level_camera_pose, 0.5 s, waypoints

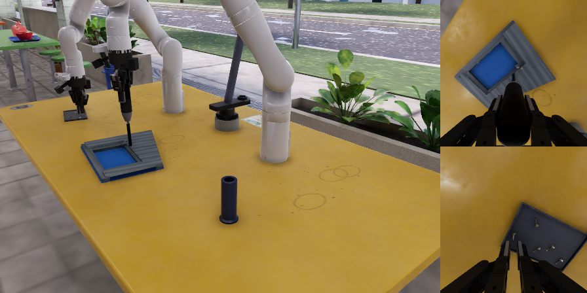R -609 489 1579, -1 100 0, -75 0 67, 11. L -320 329 1228, 0 100 0, 17 0 98, 37. Camera 536, 0 39 92, 100 0 0
R348622645499600500425500567011 L420582557500600500517500598037

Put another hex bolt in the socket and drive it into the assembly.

R348622645499600500425500567010 L420584557500600500517500598000
